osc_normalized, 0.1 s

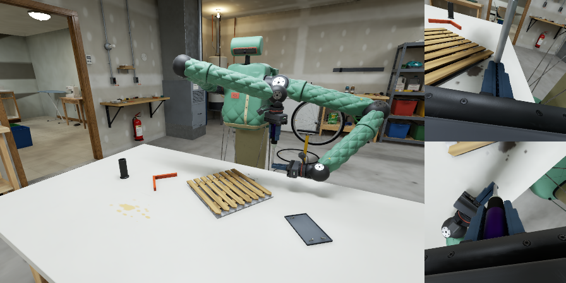R 531 334 246, -2 1 -100, -56 -83 0, 30. L 527 347 91, -1 -100 -7, -100 1 0, 2. Base. Camera 1536 539 539, -83 -46 -31, -48 88 0

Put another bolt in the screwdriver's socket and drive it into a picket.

[0.000, 0.000, 0.000, 0.000, 0.000, 0.000, 0.65, 0.000, 0.000, 0.000, 0.000, 0.000, 0.000, 0.84, 0.000, 0.000, 0.000]
